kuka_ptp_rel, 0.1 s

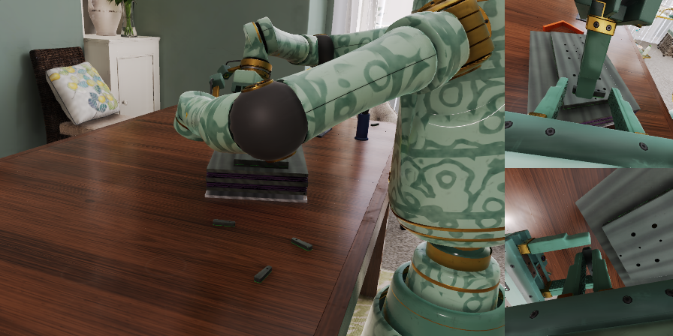R joints 89 12 -79 96 109 -92 110, 466 78 150, -1 38 -93, -1 -93 -38, 10. L joints 72 55 -80 106 150 -50 -64, 460 87 143, -5 -93 -37, -100 5 2, 58. Torso joints 250. Base. Camera 97 986 391, 34 -89 -31, -93 -37 4

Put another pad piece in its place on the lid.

R: PTP_REL {A1 1.29, A2 0.22, A3 -0.24, A4 0.07, A5 1.78, A6 -1.57, A7 -0.48}
R: GRIP(0.0)
L: PTP_REL {A1 -0.74, A2 1.33, A3 1.38, A4 -0.13, A5 0.84, A6 -2.04, A7 0.22}
